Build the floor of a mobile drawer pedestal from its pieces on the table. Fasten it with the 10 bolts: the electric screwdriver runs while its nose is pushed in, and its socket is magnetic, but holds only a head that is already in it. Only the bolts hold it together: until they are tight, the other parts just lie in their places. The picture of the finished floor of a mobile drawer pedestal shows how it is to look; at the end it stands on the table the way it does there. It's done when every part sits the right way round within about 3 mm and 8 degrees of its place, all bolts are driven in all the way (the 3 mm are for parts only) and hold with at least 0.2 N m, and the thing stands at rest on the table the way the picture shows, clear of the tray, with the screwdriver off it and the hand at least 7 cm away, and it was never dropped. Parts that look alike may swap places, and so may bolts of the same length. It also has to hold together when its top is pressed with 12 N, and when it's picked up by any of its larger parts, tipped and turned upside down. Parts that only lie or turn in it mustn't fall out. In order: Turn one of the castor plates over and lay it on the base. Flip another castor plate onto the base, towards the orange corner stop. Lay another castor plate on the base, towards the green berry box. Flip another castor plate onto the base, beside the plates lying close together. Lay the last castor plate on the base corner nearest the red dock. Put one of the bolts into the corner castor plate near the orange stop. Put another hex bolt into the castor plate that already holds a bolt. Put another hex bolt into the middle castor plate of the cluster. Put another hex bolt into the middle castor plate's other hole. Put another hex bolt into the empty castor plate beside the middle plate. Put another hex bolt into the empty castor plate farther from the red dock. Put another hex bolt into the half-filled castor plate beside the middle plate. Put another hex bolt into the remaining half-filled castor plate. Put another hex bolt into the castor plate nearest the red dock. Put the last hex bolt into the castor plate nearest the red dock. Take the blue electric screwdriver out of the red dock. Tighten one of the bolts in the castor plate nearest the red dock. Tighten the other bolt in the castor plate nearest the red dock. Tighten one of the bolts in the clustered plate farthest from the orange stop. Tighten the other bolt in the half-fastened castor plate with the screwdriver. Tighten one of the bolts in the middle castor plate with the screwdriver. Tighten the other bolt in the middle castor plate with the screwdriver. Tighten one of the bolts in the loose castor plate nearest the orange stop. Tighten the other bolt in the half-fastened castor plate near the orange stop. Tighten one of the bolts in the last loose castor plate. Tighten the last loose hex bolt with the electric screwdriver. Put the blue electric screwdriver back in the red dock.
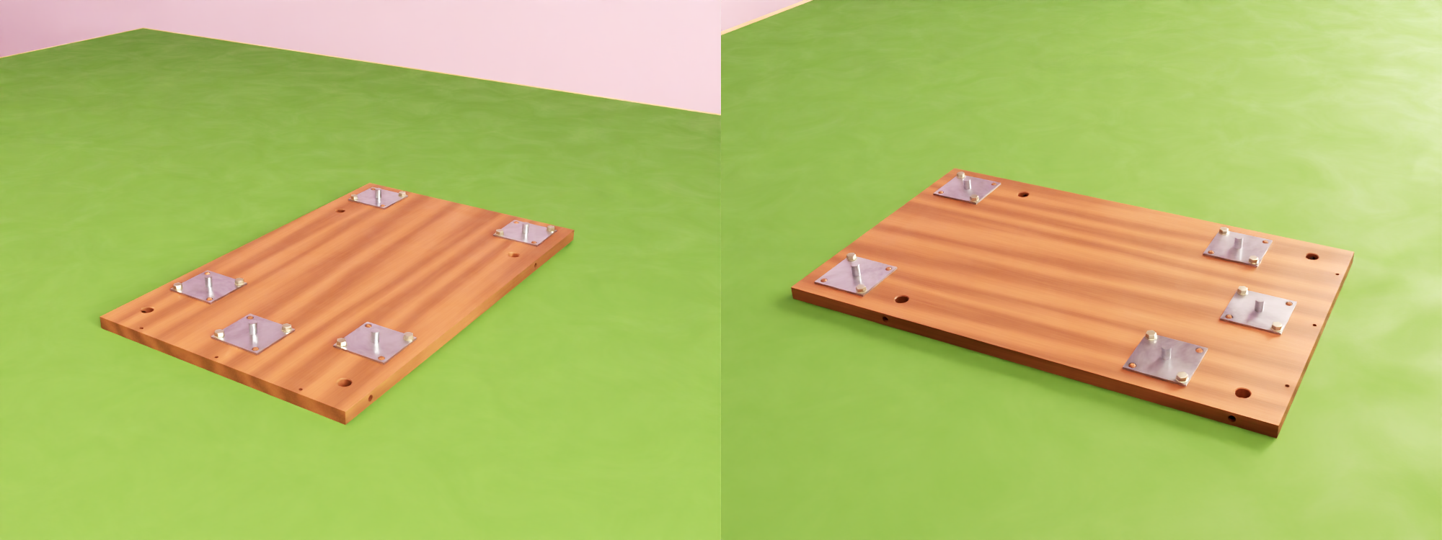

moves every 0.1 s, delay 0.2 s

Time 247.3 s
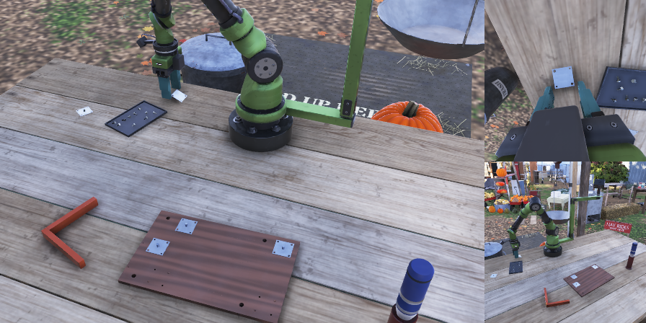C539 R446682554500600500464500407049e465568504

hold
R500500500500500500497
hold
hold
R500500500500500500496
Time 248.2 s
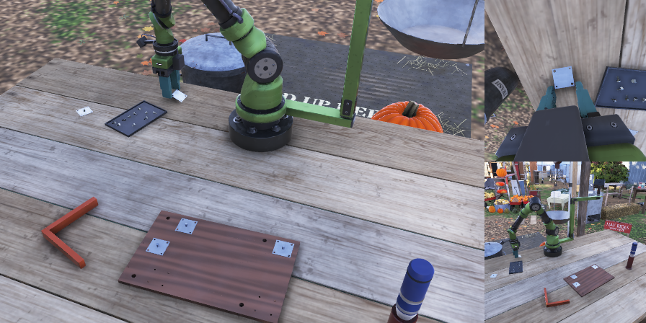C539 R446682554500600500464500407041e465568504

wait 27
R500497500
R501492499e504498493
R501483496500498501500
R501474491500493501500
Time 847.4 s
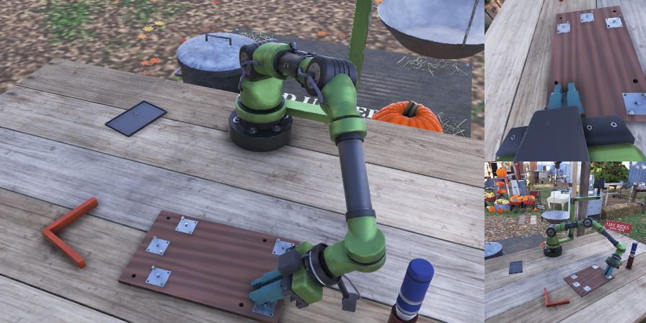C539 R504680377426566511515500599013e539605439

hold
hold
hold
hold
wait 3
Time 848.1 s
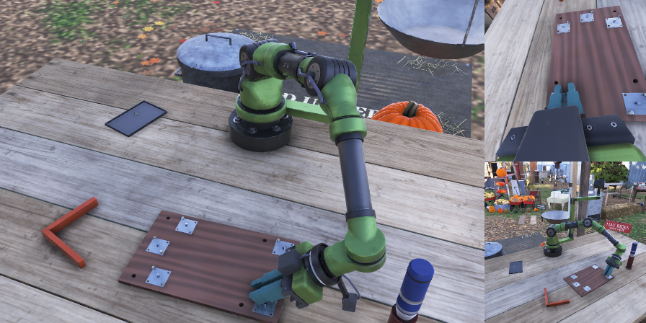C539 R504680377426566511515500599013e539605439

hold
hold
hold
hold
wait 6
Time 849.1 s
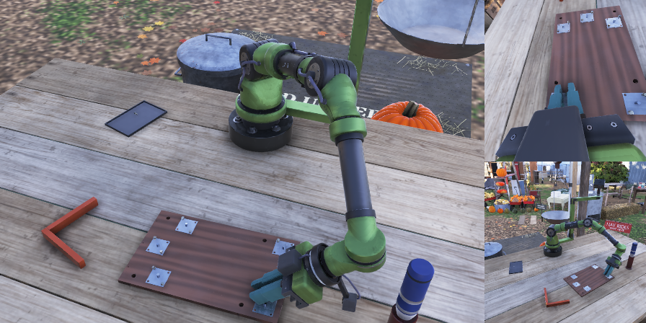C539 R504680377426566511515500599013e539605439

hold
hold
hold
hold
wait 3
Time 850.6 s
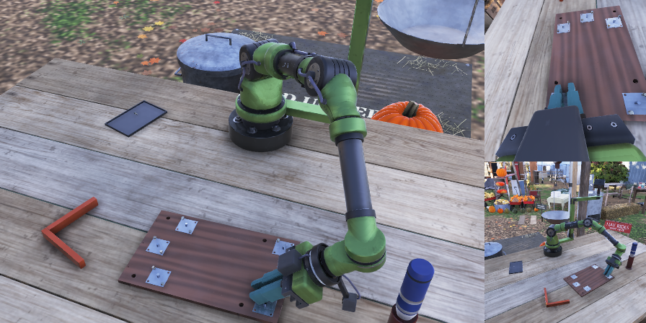C539 R504680377426566511515500599013e539605439

hold
hold
hold
hold
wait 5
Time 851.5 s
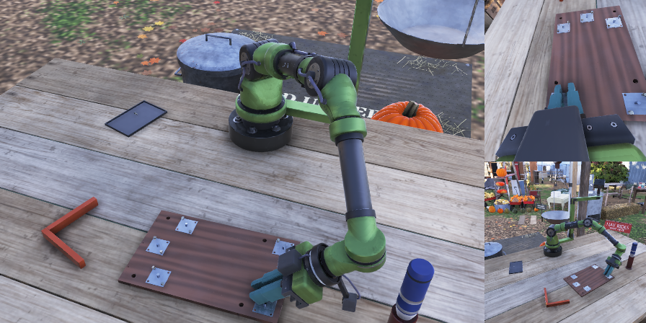C539 R504680377426566511515500599013e539605439

hold
hold
hold
hold
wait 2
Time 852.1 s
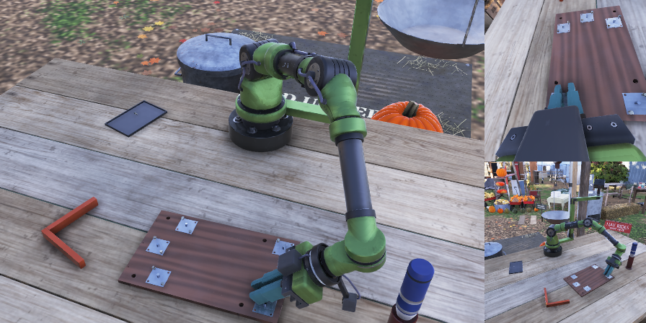C539 R504680377426566511515500599013e539605439

hold
hold
hold
hold
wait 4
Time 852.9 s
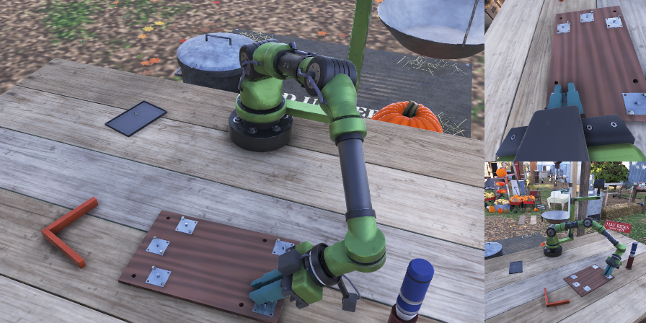C539 R504680377426566511515500599013e539605439

hold
hold
hold
hold
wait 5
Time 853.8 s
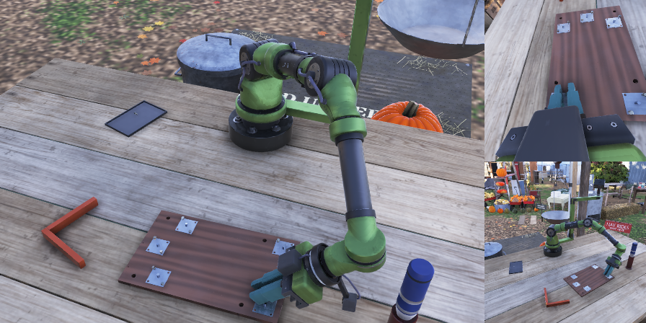C539 R504680377426566511515500599013e539605439

hold
hold
hold
hold
hold
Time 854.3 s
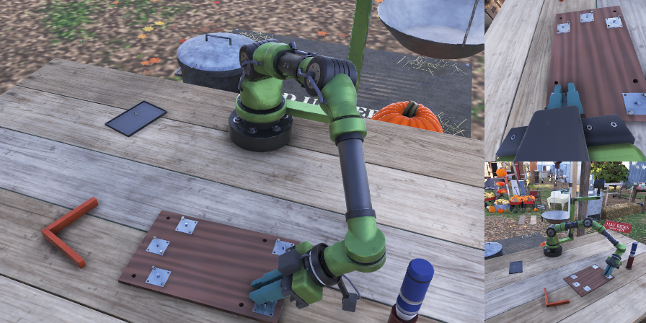C539 R504680377426566511515500599013e539605439

hold
hold
hold
hold
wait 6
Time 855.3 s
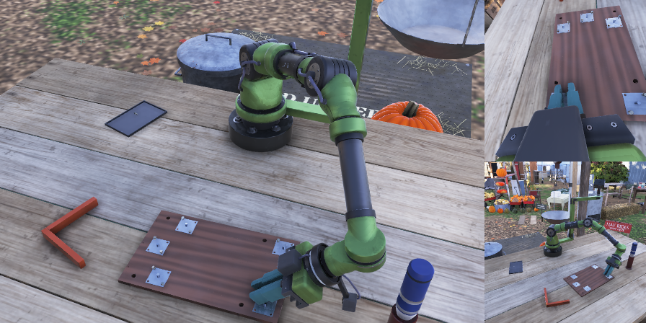C539 R504680377426566511515500599013e539605439

hold
hold
hold
hold
hold
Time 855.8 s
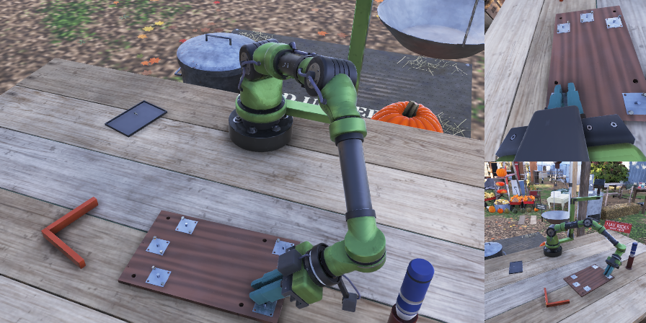C539 R504680377426566511515500599013e539605439

R499500501
R499495502
R497490504500500499500
R491486515499502496500
R484486527499503493500
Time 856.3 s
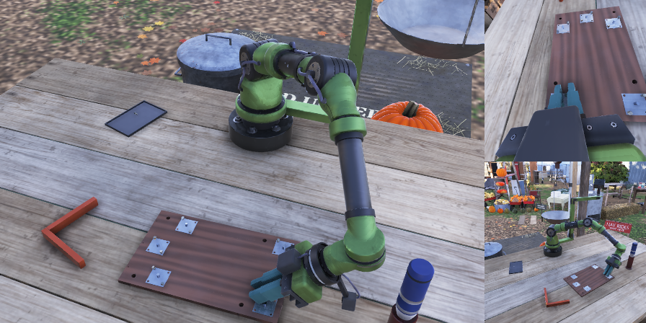C539 R504679377426566511515500599013e539605439

R479492537498504491500
R477499542498505490500
R476503544498506490500e475463520
R476504544498505490500
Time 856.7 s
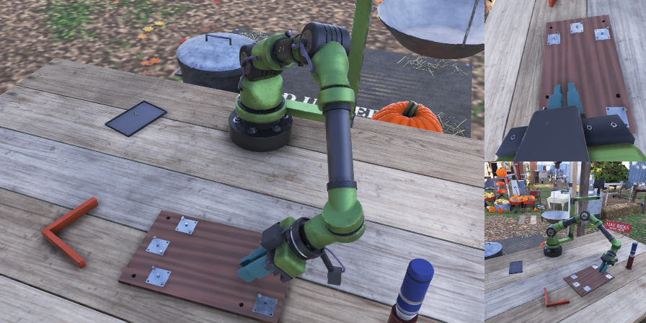C539 R498674387433573512519500598013e534590445

R476502545498505489500
R475499546498505489500
R476499545497506490500
R478500543497506490500
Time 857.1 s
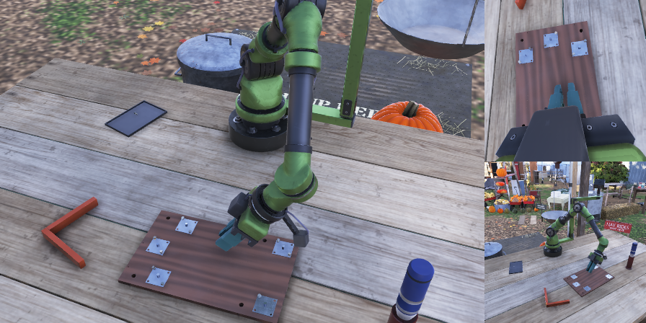C539 R487676406446583514526500597013e524575454

R477500543497505490500
R476500545497505490500
R476500545497505490500
R476499544497505490500
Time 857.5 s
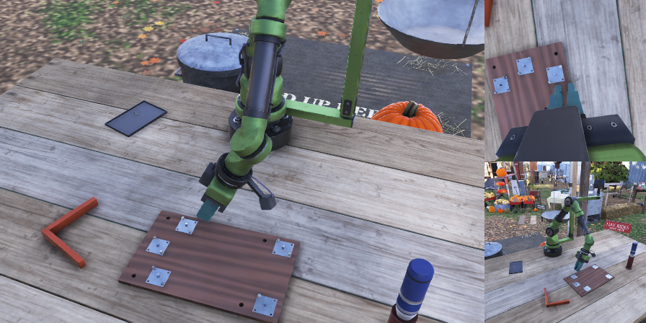C539 R477675425460591513533501594013e514564466

R476499543496505490500
R476500543496505491500
R477500543496505491500
R477500544496505491500
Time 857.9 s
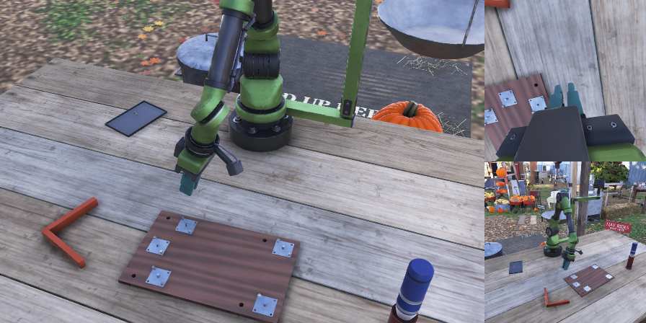C539 R467675444475596511540500592013e505558479

R477501544497505493500
R477502544498504494500
R476502546498503495500
R476501548498503497500
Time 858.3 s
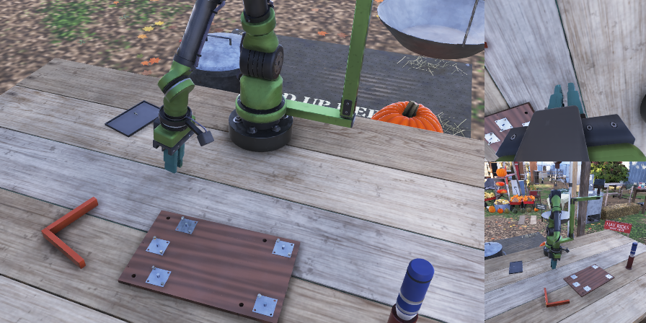C539 R457675462487599506547501588013e500556489

R476501547499503498500
R476501547500503499500
R476500547501502501500
R477498547502502502500
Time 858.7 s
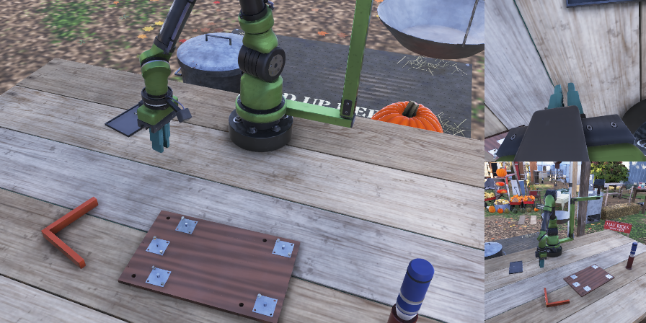C539 R447676482493600503551501586013e494556494

R476497546502502503500
R474497546503502504500
R473497546503502504500
R473497546503502504500
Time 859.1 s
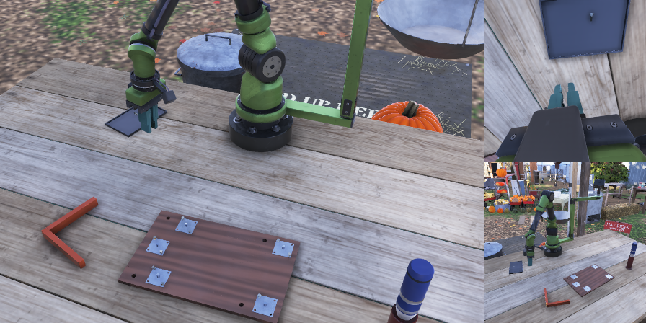C539 R437675502492600505554501584013e489557497

R474497545503501504500
R476500542503501504500
R482507532503501504500
R489513520e480509499
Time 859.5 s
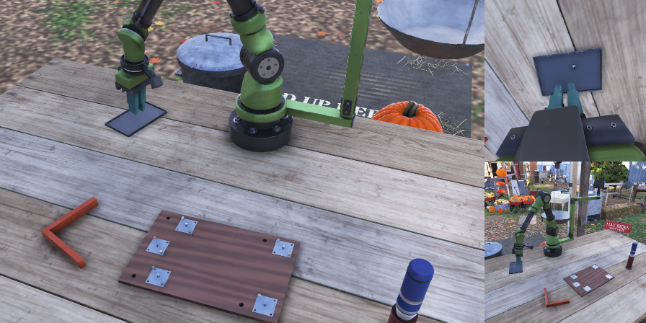C539 R425674522486599509556500583013e482559501

R495514509501501501500
R499511502
hold
hold
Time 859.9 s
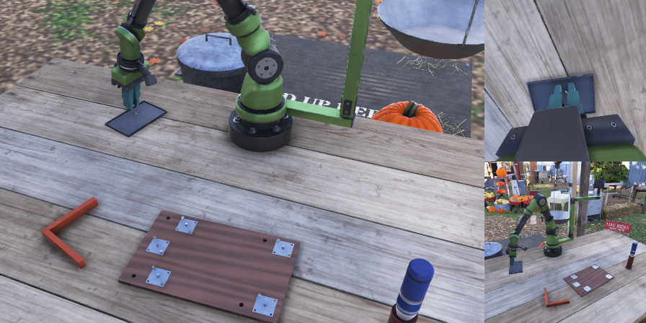C539 R420679531483598512558500582013e474562502

hold
R500500500
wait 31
R500502500
R500505500e496503496
R501507500500501500500
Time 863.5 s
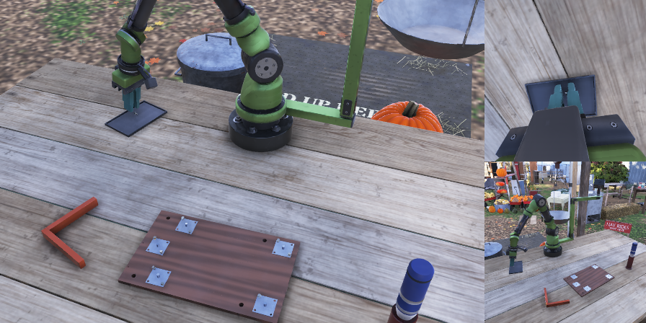C539 R420680531483598512558500582013e473563502

R501507500
R500506500
R500504500
R500502499
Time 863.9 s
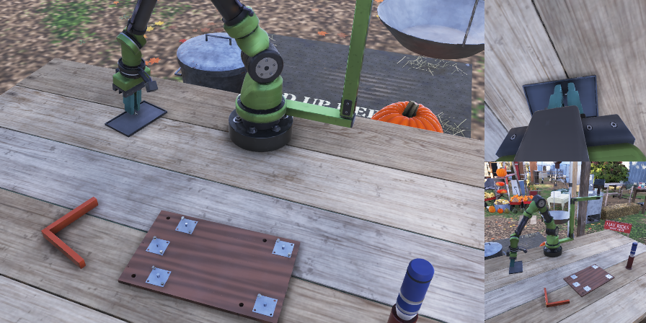C539 R420682531483598512558500581013e471564501

hold
R500501499
R500501500500500500495
hold
hold
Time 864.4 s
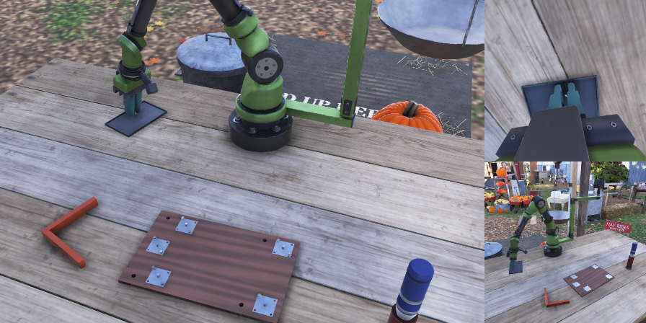C539 R420683531483598512559500581013e470565501

hold
R500501499500500500497
hold
hold
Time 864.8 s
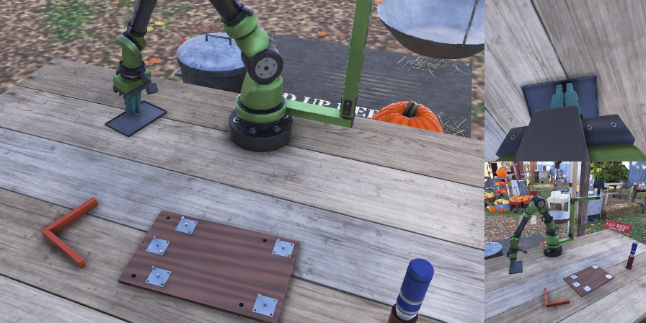C539 R420683531483598512559500581006e470565501

R500501500
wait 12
R500498500
R500493500
R501485495
R504478484500499500500
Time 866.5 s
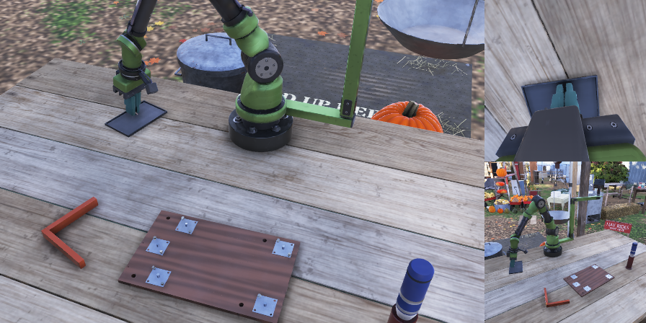C539 R420683531483598512558500581006e470564501

R508480470500497500500
R511490459500496500500
R513498453500496500500
R515500452500496500500
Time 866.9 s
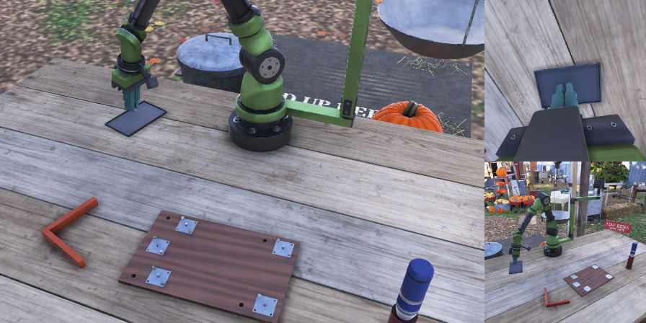C539 R423675522482598512556500583006e479560497

R515500452500496500500
R514501451500495500500
R514501451500495500500
R514500452500496500500
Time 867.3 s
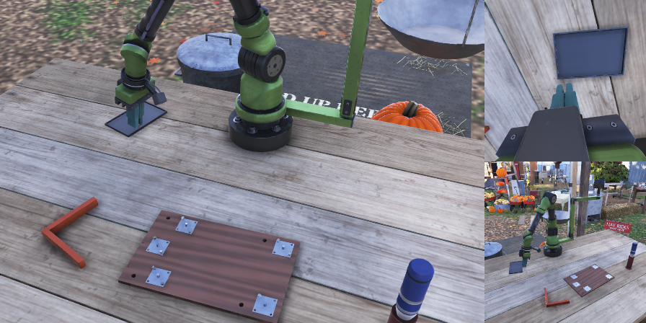C539 R429675502481598511551500586006e487558490

R513499453499496499500e515501483
R513498451499495499500
R514498450500495500500
R515499450500496500500
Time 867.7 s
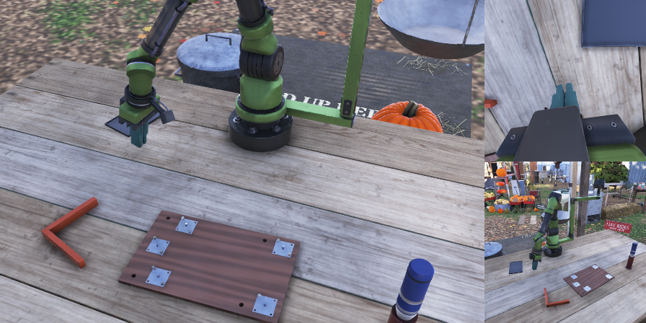C539 R435675481481598510545500589006e494559483

R515501451499496500500
R516501451499495500500
R516500451500495500500
R515500452500495500500
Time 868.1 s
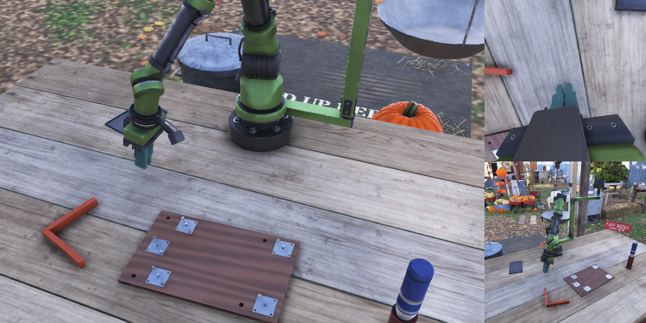C539 R441675460480598508539500592006e500560476

R513500452500496500500
R511500453499496500500
R509504460499496500500
R507511472
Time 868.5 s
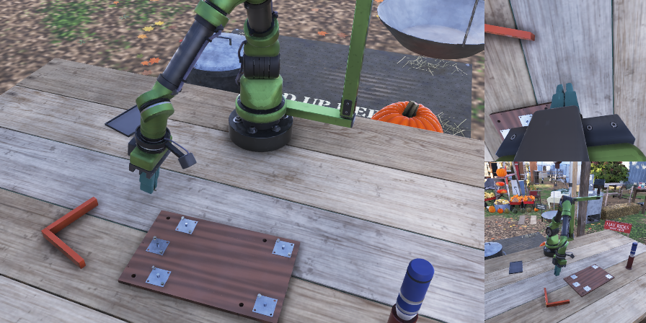C539 R447675439480598508533500594006e504564468

R505514484500499500500
R502512494
R500507499
R500503500
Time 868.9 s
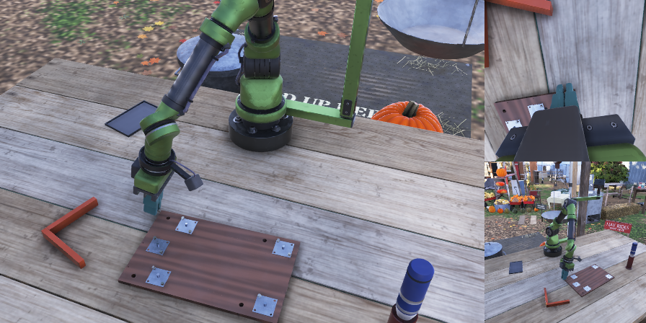C539 R450679428479598507530500595006e506569460

R500501500
hold
R500500500
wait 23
R500500500500501500500
R500501501500503500500
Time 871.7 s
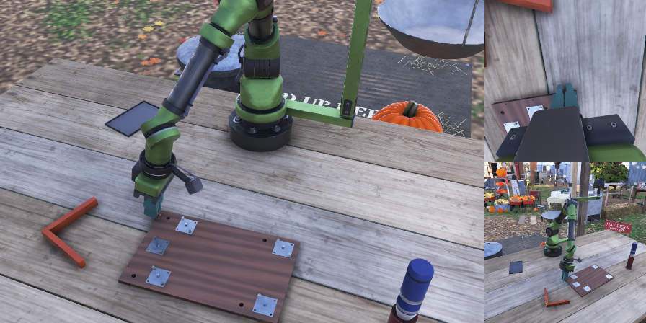C539 R450680428479598506530500595006e505569459

R501502501500506500500
R500503501500508500500
R500503501500507500500
R500504501
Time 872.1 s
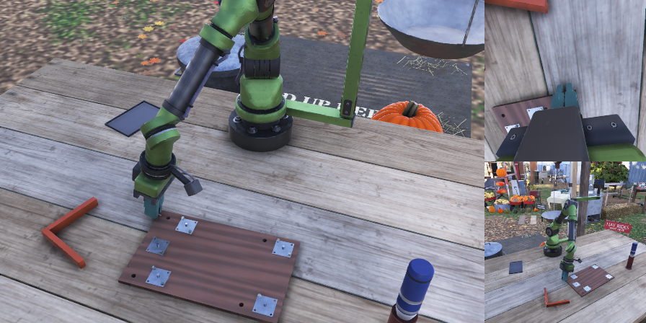C539 R450681429480598508536500593006e506570458

R501503500500501500511
hold
hold
R500501500
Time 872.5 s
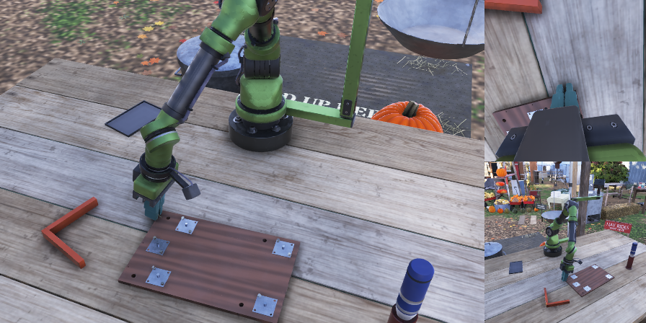C539 R450682429480598508541500591006e506571457

hold
hold
R500500501499500498500
R500497501499499496500
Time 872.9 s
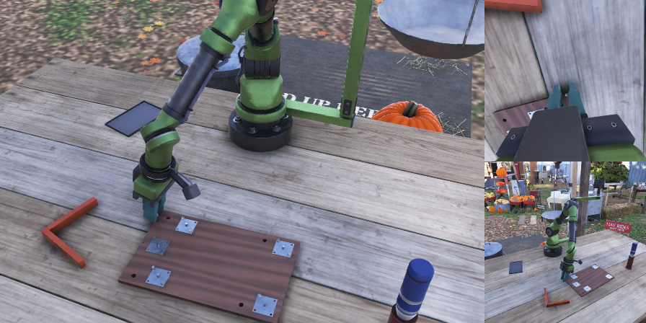C539 R450682429480598508541500591017e506571457

R500497500497498491500
R500499499493497484500
R500501500490496478500
R500502499489495474500
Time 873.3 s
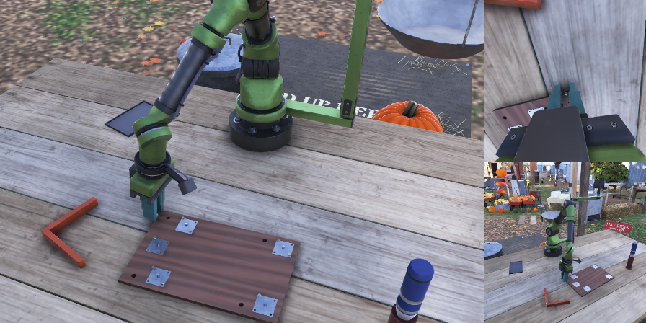C539 R450681429490599505539499592017e502570459

R500502499490496475500
R500501499492497479500
R501501499495497484500
R501501499496498490500
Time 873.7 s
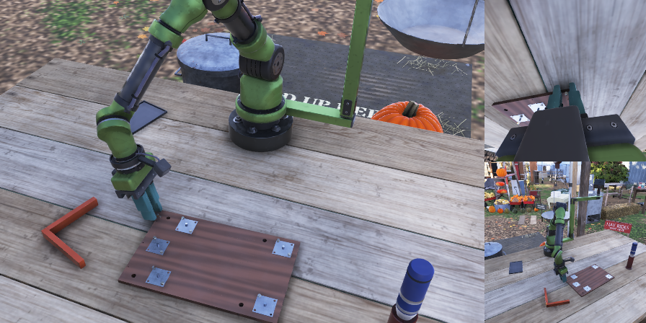C539 R450682429525596491534500594017e484571464

R500500499498499495500
R500500500
R500500500500500499500
hold
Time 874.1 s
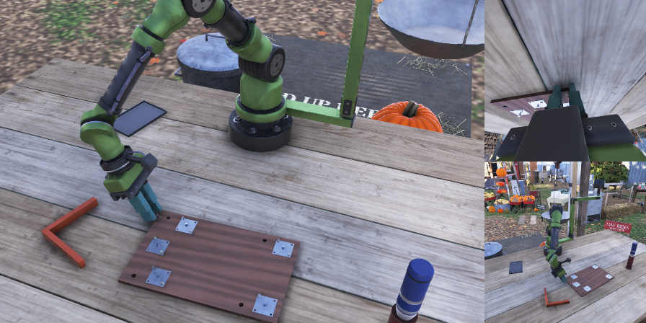C539 R450682428538592487531500595017e476575465

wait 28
R500501500
R500502500500500501500
R500503500501501501500
R499503500
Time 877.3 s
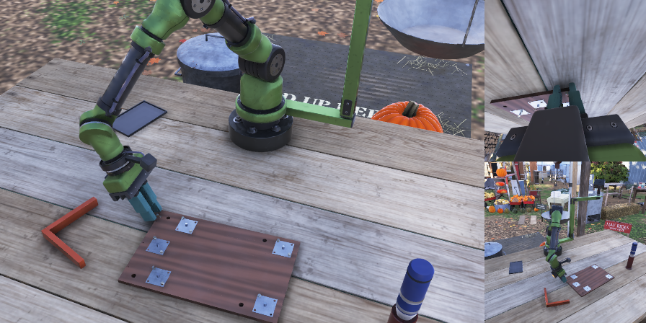C539 R450682428538592487531500595017e476575465

hold
hold
hold
hold
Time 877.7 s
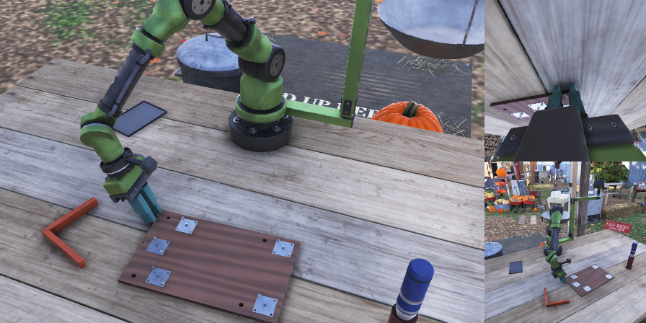C539 R450683428537592488532500595017e476576464

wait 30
R500500500500500500490
hold
hold
hold
hold
hold
hold
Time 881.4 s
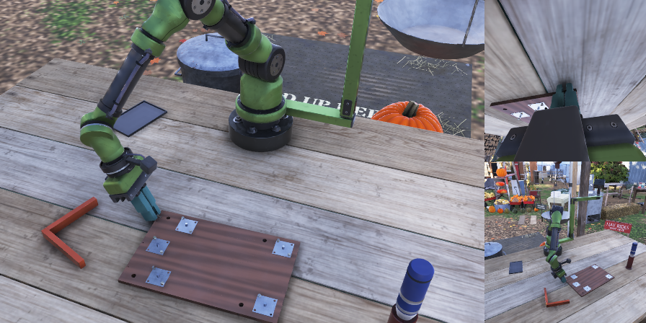C539 R450683428537592488532500595006e476576464

hold
hold
hold
hold
